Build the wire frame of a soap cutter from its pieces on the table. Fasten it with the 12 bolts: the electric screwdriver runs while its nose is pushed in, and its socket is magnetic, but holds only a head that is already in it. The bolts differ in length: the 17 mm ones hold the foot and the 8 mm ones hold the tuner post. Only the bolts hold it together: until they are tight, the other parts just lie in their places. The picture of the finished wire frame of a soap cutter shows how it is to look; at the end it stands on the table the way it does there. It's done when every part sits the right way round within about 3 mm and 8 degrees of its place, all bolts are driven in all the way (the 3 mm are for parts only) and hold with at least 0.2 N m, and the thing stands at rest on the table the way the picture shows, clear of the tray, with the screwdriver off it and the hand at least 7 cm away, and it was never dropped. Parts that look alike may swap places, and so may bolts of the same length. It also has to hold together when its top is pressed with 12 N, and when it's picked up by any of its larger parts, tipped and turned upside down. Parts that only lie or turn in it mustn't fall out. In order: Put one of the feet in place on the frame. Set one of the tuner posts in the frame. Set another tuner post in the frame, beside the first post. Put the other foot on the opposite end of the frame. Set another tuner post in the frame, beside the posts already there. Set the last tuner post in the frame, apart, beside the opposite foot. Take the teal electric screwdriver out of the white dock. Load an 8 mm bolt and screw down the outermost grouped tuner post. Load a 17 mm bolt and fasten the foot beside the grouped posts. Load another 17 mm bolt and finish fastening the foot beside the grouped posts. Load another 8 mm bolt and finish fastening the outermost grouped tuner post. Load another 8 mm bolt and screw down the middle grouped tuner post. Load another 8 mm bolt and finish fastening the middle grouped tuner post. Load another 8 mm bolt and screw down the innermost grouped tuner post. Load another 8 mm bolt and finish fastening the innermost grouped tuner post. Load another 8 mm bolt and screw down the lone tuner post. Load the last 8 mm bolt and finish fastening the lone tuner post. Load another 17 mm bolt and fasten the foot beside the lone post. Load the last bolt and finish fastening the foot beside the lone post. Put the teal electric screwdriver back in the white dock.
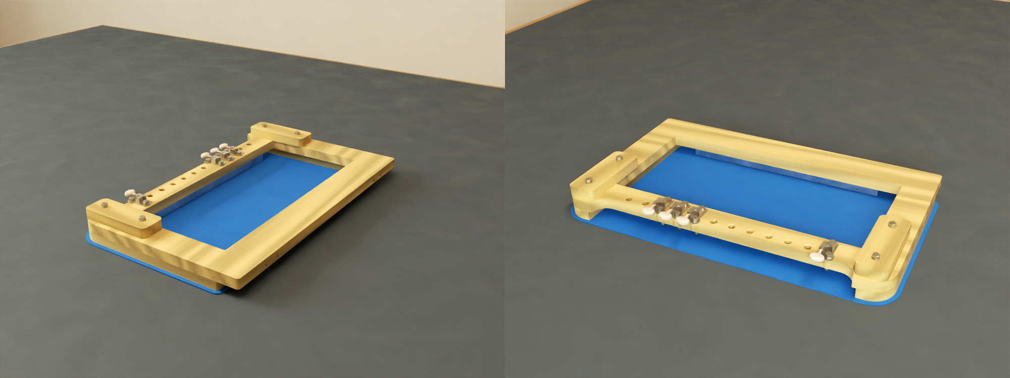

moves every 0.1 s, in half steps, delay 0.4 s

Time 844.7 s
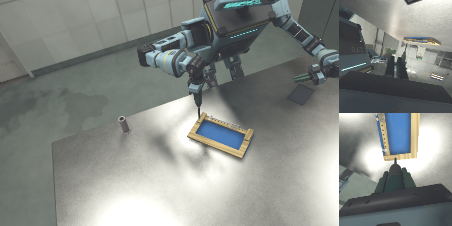C549 R508753486501600499461500408036e446711532 L640767522403525501499500400008e691771596

R500502502
R500502502
R498502500
hold
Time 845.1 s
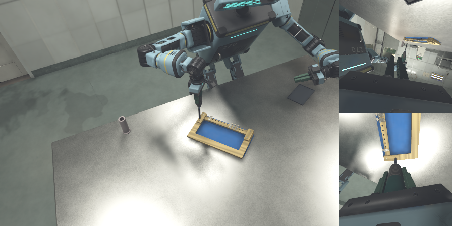C549 R508754486501600499461500408036e446711532 L640767522403525501499500400008e691771596

R500502500
hold
hold
hold
